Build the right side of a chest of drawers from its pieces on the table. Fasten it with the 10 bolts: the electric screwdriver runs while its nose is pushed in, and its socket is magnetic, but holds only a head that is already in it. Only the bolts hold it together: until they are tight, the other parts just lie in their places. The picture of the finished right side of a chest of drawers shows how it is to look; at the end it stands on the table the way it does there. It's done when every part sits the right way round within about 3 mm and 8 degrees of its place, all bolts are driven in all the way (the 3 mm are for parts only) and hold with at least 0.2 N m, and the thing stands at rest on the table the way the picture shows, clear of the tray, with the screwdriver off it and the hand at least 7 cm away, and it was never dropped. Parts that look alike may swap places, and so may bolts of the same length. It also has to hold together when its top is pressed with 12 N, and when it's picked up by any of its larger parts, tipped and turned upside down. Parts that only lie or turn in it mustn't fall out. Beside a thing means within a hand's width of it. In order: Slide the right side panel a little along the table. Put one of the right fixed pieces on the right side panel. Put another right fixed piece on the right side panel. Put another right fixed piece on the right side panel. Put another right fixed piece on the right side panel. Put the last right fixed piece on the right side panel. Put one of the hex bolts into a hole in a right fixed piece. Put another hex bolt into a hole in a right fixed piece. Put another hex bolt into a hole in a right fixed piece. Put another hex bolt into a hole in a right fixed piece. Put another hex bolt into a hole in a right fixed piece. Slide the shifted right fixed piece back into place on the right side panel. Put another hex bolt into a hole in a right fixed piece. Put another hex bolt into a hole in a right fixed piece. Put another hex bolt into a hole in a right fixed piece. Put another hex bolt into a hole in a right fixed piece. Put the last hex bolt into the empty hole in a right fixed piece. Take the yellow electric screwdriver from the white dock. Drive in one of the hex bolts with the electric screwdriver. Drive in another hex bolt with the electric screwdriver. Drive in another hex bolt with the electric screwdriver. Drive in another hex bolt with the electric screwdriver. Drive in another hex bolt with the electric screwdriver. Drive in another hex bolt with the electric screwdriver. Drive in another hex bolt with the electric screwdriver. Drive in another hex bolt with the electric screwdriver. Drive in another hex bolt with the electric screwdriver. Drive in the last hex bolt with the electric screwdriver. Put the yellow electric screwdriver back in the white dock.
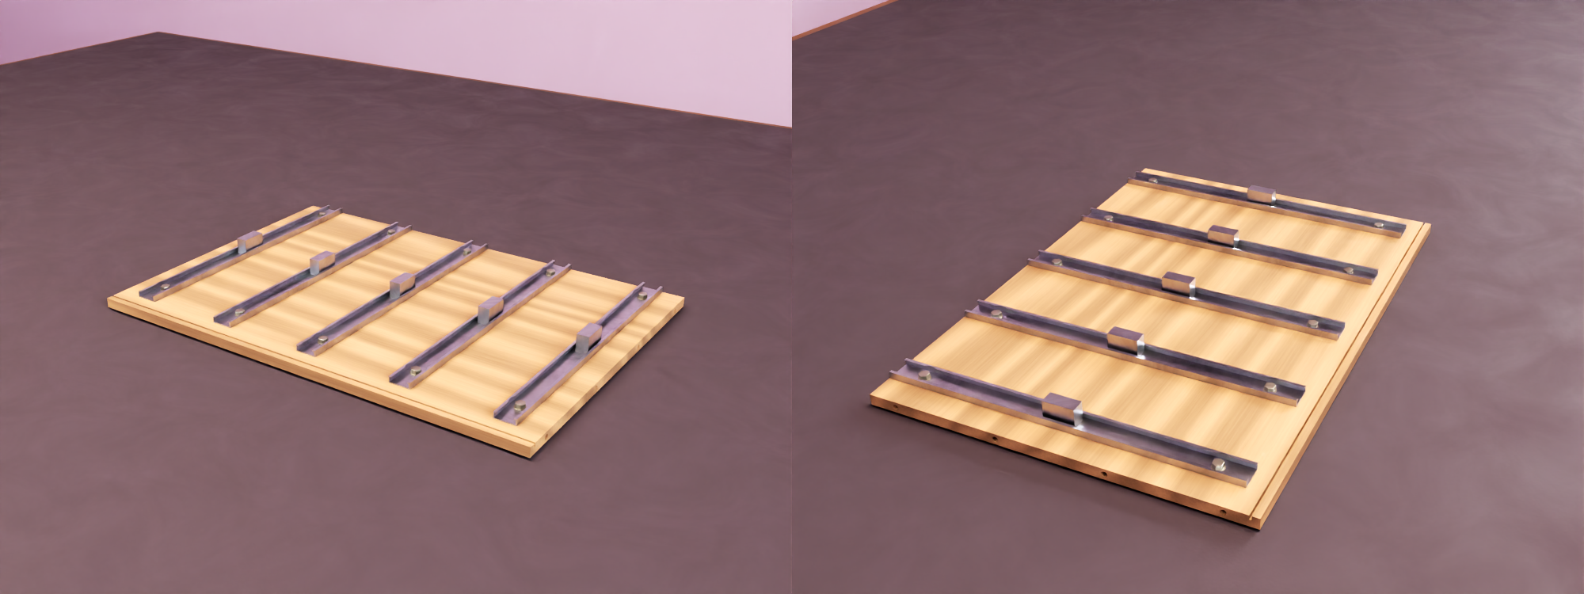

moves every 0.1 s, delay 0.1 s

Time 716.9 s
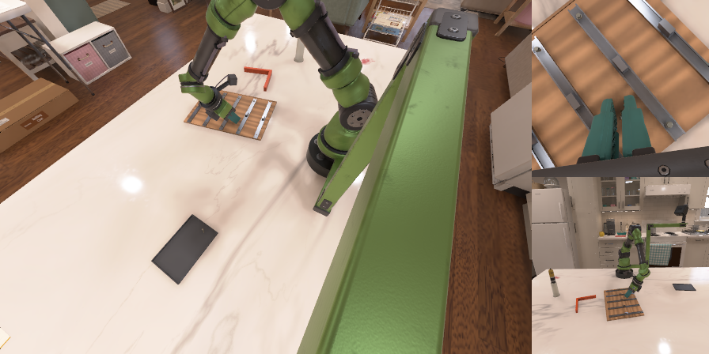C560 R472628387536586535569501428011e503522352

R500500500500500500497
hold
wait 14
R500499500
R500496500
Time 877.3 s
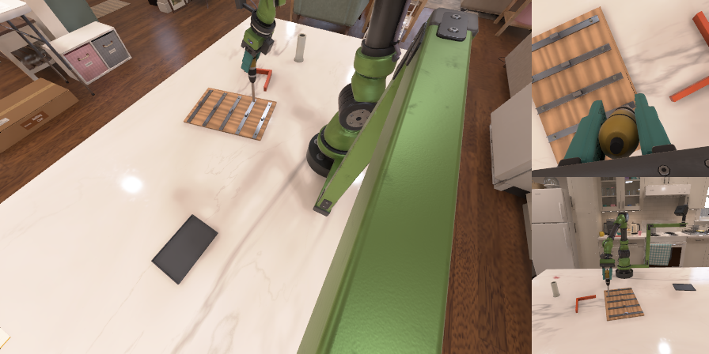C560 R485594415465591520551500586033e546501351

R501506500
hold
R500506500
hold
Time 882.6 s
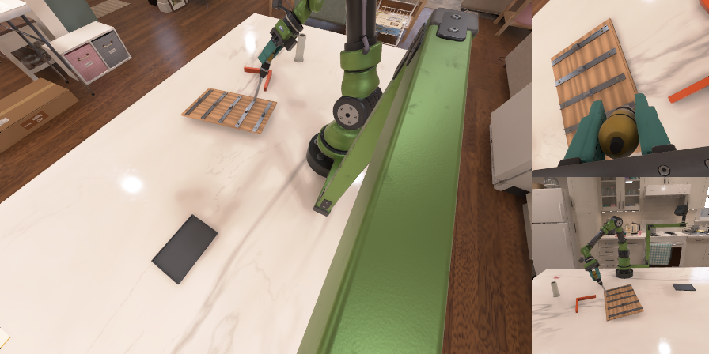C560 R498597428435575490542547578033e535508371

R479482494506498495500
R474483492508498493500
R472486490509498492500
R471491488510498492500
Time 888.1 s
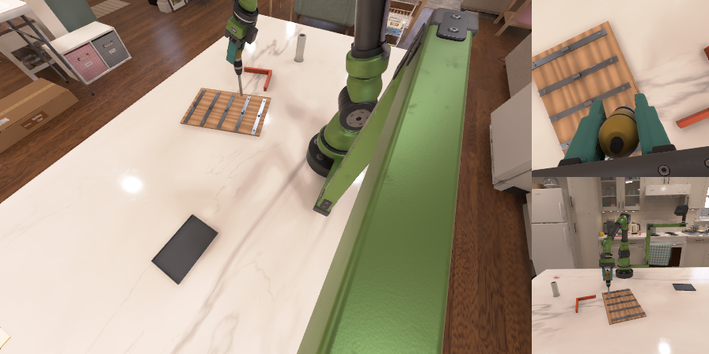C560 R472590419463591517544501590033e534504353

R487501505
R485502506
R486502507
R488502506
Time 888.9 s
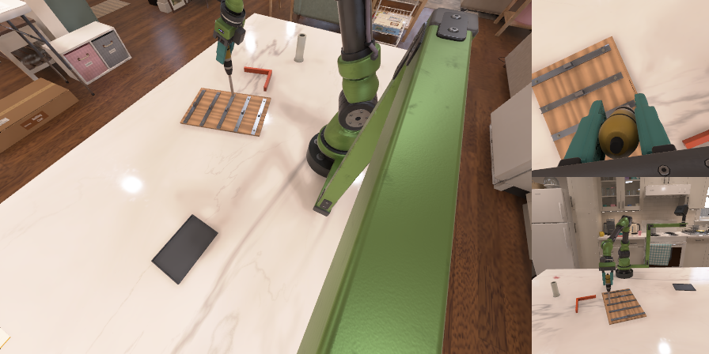C560 R463592423463591517544501590033e526507355

R500503500
R500503500
R500505500
R500506500
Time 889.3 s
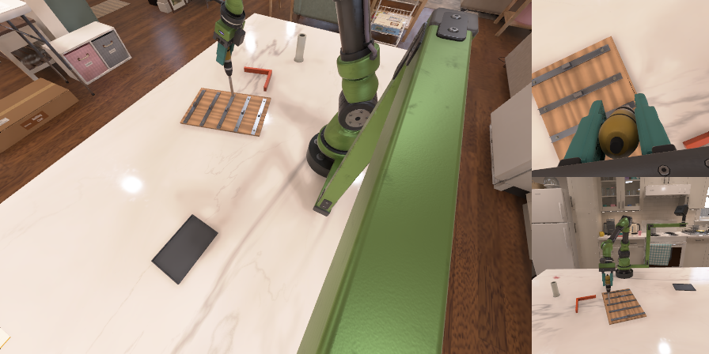C560 R463593423463591517544501590033e525508356

R500507500
R500507500
R500506500
hold
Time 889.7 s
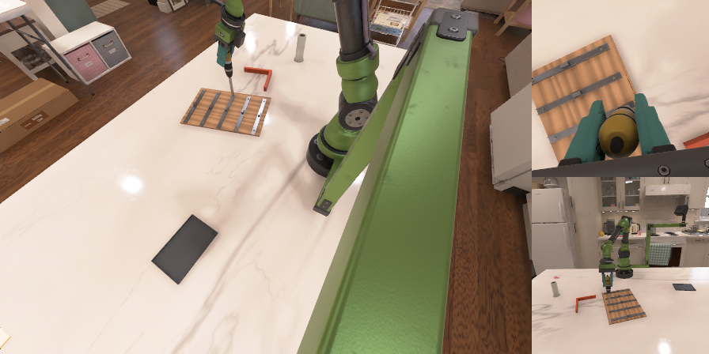C560 R463594423464592517544501590033e524508356

hold
R499506500501500500500
hold
hold
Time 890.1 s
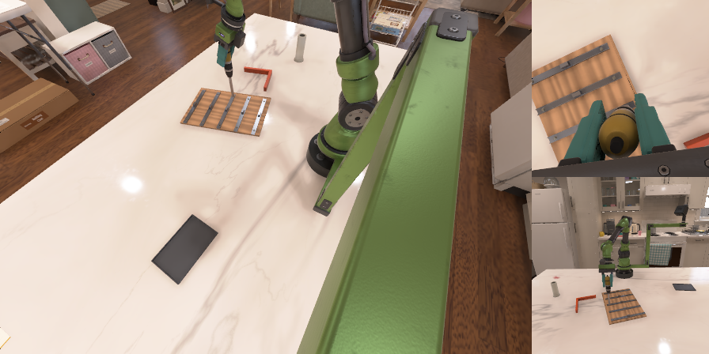C560 R463594423464592517544501590033e524508356

R500506500
hold
R500507500
hold
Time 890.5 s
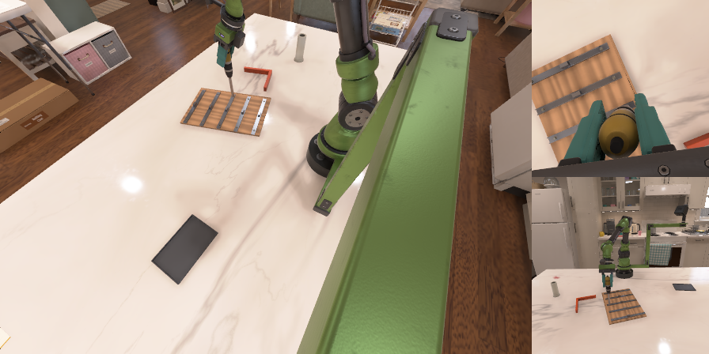C560 R463594423464592517544501590033e524508356

hold
hold
hold
hold
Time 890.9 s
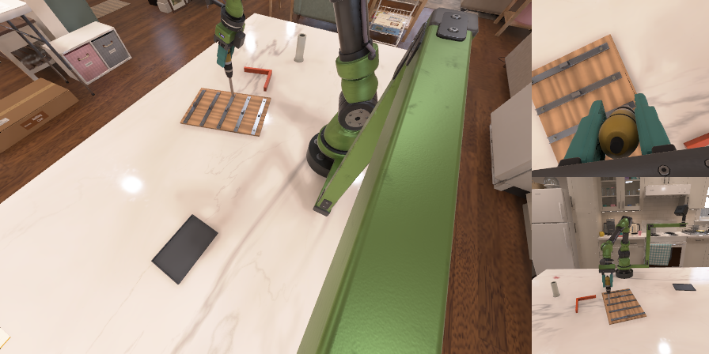C560 R463595423464592517544501590033e524508356

hold
hold
hold
hold
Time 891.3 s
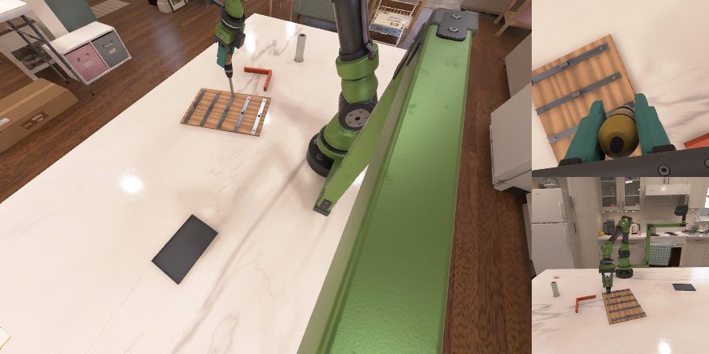C560 R463595423464592517544501590033e524508356

hold
R500505500
hold
hold
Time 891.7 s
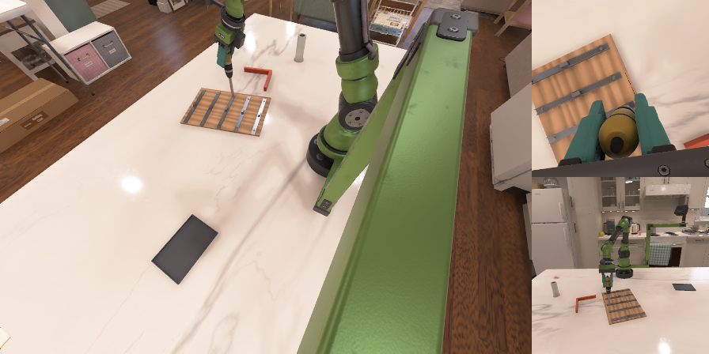C560 R463595423464592517544501590033e524508356

hold
hold
hold
hold
hold
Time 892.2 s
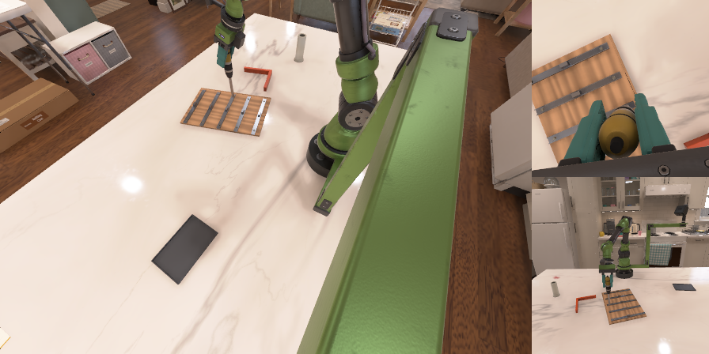C560 R463595423464592517544501590033e524508356

hold
hold
hold
hold
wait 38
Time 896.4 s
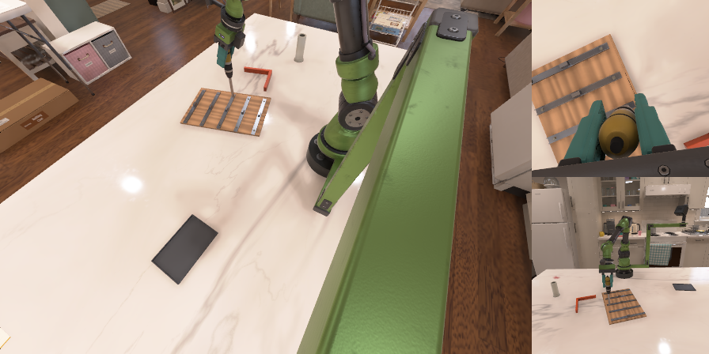C560 R463595423464592517544501590033e524508356

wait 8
R500504500
R500502500
R500501500500500501500
R501500502499500502500
R503500504497500504500
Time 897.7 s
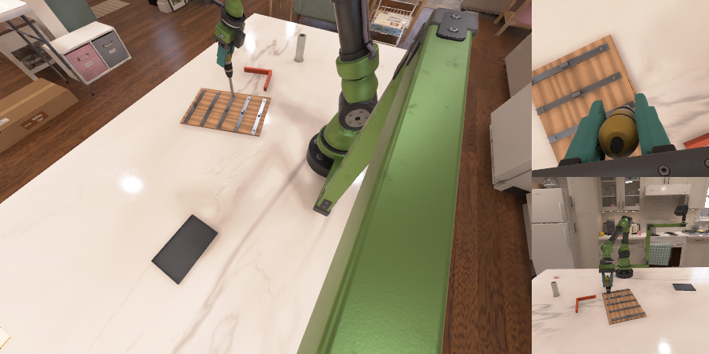C560 R463594423464592517544501590033e524508356

R505500506496500505500
R507500508494500506500
R508501509493500507500
R509502509493501507500
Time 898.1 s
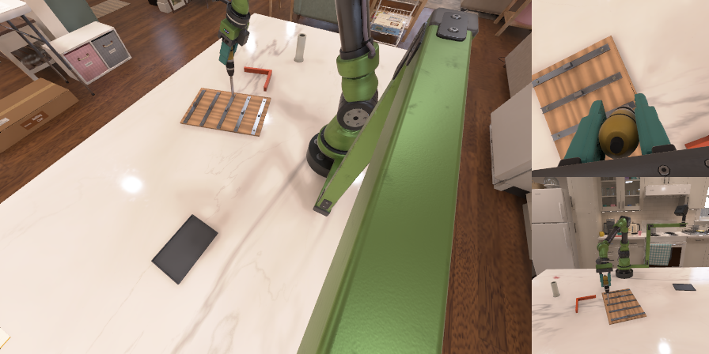C560 R466594426457590509544512589033e526508361

R508503509493501507500
R508503510492500507500
R508504511492500507500
R507504511493500507500
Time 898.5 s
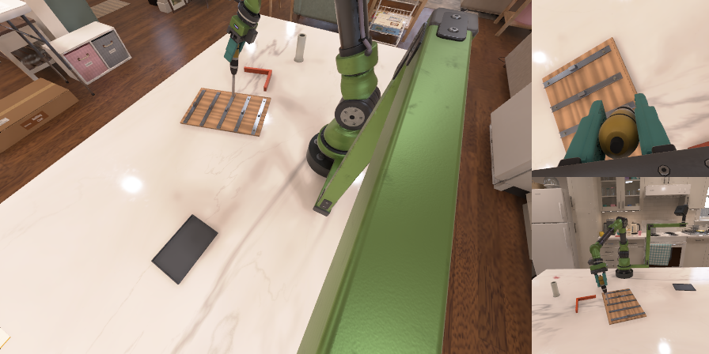C560 R469594430449586500542525587033e527509366

R506504510493500506500
R506504510493501506500
R507505509493501507500
R508505509493501508500
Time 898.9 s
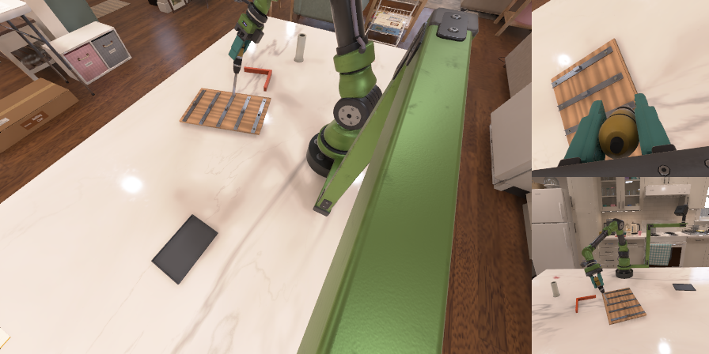C560 R473596434440579489539540583033e526513376

R508506509493500507500
R507507508493500507500
R507506508493501506500
R506504507495501505500
